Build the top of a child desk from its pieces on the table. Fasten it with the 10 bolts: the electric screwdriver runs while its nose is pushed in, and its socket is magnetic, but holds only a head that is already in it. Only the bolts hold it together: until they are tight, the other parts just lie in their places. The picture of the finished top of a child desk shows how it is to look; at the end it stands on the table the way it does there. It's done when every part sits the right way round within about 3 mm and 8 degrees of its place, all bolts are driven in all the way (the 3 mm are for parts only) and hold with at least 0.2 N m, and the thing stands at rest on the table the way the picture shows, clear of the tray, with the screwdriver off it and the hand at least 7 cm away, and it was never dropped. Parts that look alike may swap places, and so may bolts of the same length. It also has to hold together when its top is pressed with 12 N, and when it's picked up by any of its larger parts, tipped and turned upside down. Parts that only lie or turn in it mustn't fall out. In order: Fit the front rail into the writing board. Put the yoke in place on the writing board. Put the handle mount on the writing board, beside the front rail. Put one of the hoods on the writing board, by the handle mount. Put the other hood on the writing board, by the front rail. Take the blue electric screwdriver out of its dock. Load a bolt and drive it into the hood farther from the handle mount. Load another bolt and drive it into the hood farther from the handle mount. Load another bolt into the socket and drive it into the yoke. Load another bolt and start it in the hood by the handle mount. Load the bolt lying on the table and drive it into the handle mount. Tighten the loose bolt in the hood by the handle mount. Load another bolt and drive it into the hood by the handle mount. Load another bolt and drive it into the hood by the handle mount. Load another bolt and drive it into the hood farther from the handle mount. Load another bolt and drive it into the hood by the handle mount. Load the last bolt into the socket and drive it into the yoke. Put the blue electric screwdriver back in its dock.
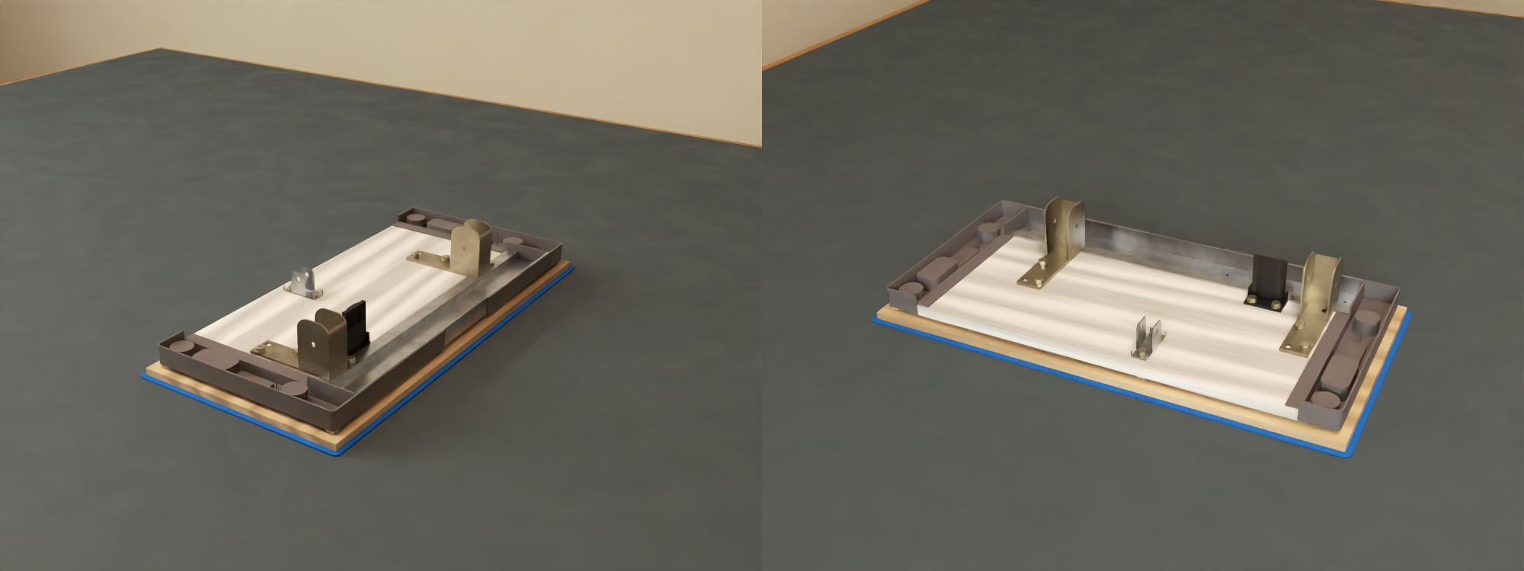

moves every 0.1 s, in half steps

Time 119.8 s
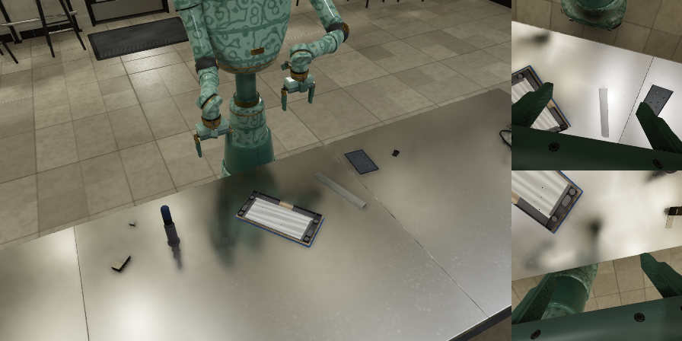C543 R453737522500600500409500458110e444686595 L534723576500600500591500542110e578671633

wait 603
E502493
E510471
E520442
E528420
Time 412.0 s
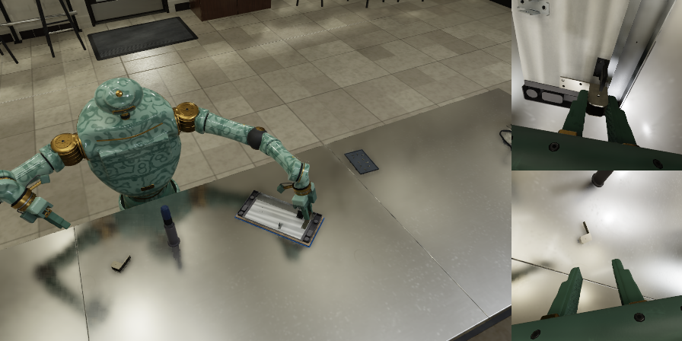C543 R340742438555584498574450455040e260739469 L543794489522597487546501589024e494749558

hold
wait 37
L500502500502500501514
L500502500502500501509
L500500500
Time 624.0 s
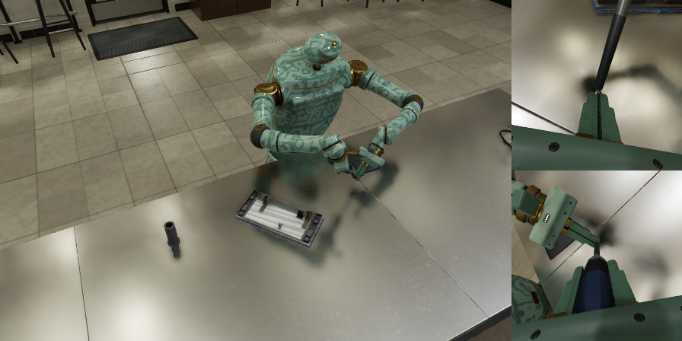C543 R583761523544582536503539408029e497733539 L597791535447573457436499577002e671750616

R498510505
R501508507496492498500
R502506505489480495500
R502504505480460487500
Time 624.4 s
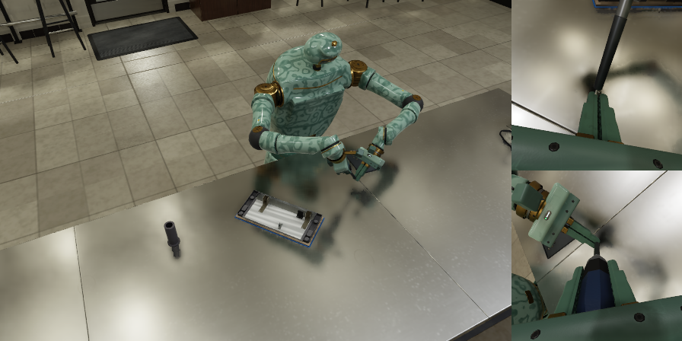C543 R583762523545582536507537407029e496734539 L597791536447573457436499577002e671750616

R500504504465436475500
R501504507456420467500
R501506507455412464500
R500504504459422469500
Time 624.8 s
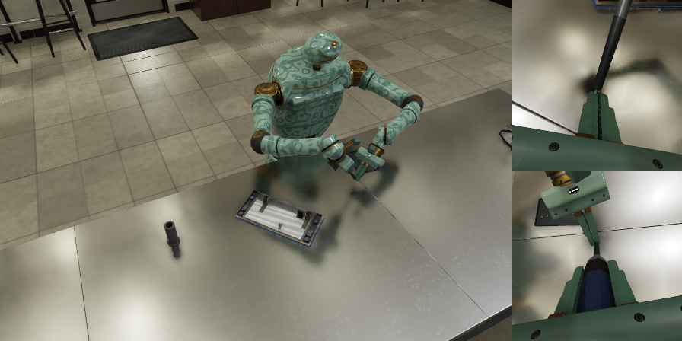C543 R583762523545582535563499422029e498740539 L597791536447573457436499577002e671750616

R500504504470444478500e509514500
R501504507493486497500
R502504505522538519500
R502504505542570534500
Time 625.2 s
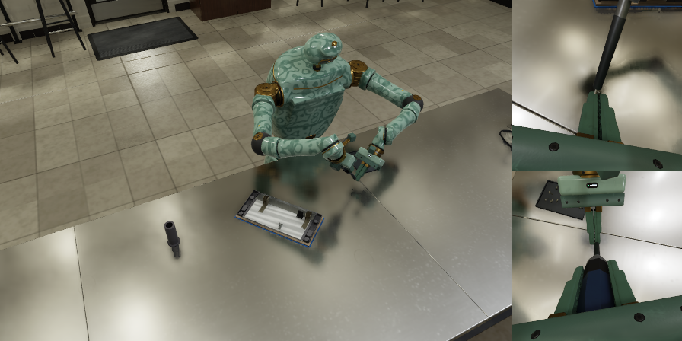C543 R583763524545582535574488433029e498741539 L597791536447573457436499577002e671751616

R502504505548582539500
R502504505545578536500
R502502505541570531500
R503502508528544521500
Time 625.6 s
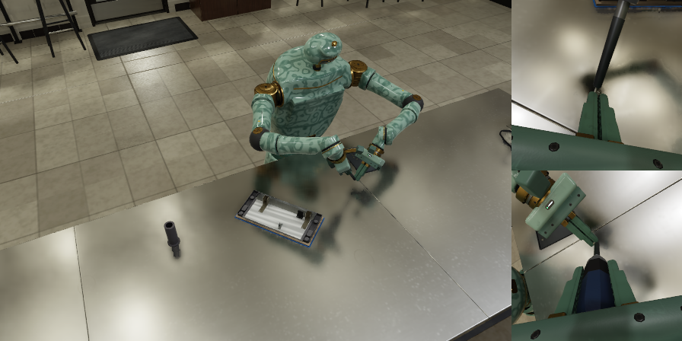C543 R583763523544583534515531406029e497735539 L597791536447573457436499577002e671750616

R503500508509508504500
R504498506498492495500
R504498506500492496500
hold
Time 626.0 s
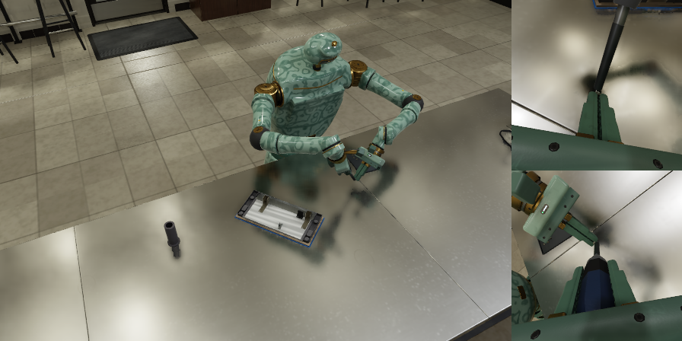C543 R583764523543583535512533406029e497734539 L597791536447573457436499577002e671750616

hold
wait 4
R502496505
R501492503
R502486501
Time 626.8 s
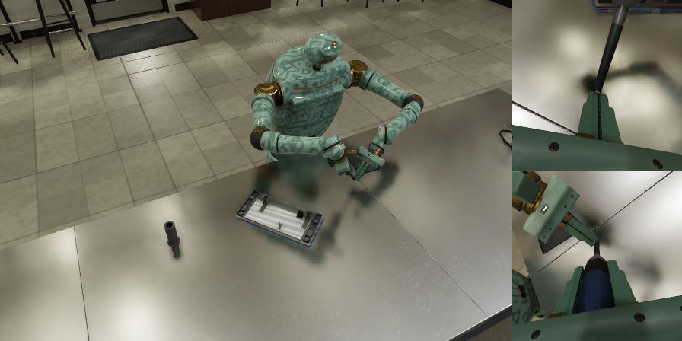C543 R583763523543583535513533406029e498734539 L597790535447573457436499577002e671750616

R503480499
R504478500
R504486502502500496500
hold
